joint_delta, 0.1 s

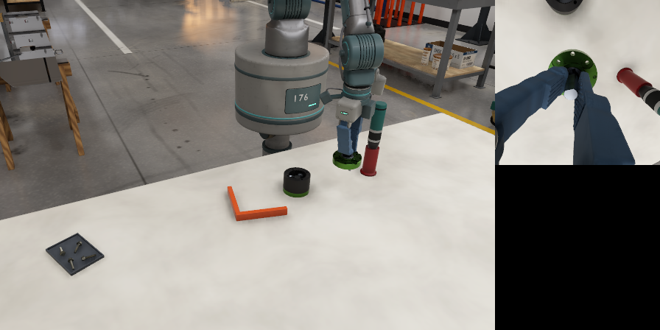R joints 16 46 97 5 42 -48, 572 -141 152, -6 8 -99, -46 88 10, 15. Torso joints 255. Base. Camera 1278 -799 635, -77 40 -50, 46 89 1

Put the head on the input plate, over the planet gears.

R544489538474449500485
